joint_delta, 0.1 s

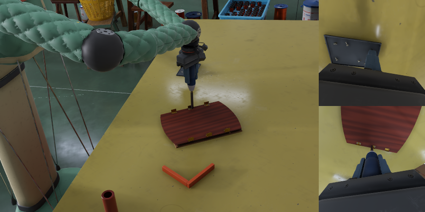R joints 77 15 -100 90 -102 75 -69, 734 129 930, -1 2 -100, -54 -84 -2, 36. L joints 31 63 -58 100 61 -72 -153, 644 468 783, 0 -1 -100, -14 -99 1, 0. Torso joints 842. Camera 1040 -1172 1655, -28 80 -54, 96 28 -9

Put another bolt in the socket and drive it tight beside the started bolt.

R499501500501500498500464 L504501494500501502461500
